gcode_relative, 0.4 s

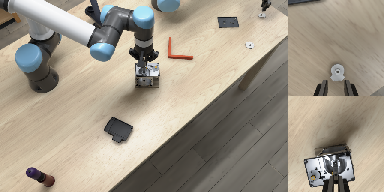R 411 -44 199, -1 1 -100, -77 -64 0, 6. L 512 768 86, 13 10 -99, -68 73 -2, 26. Camera 916 -481 1163, -34 30 -89, 66 75 0

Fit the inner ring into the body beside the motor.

T1 G91 G1 X1.5 Y-0.8 Z-34.6 A0.0 B0.0 C-0.3 S0.1
